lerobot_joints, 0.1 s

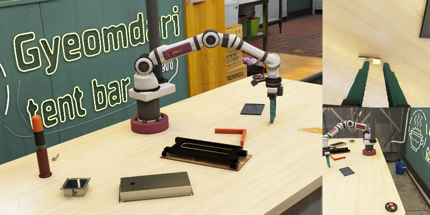R joints -43 66 54 -20 71 -3, 398 370 30, 0 0 -100, -45 89 0, 29. Camera 1545 -1274 748, -72 63 -31, 67 74 -7
{"j1.pos": -42.9, "j2.pos": 65.7, "j3.pos": 54.0, "j4.pos": -19.5, "j5.pos": 71.0, "j6.pos": -3.4, "grip.pos": 37}

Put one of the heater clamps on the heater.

{"j1.pos": -42.9, "j2.pos": 66.2, "j3.pos": 53.9, "j4.pos": -19.4, "j5.pos": 70.6, "j6.pos": -3.3, "grip.pos": 37}
